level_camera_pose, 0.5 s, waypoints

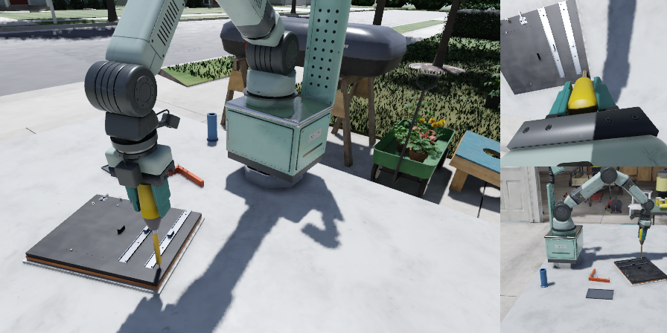R -170 347 473, 3 99 12, 96 0 -27, 40. Camera 527, 1 48 88, 100 -3 0
R458587368503599512596500473040

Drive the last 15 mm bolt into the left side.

R458587368503599512596500473030
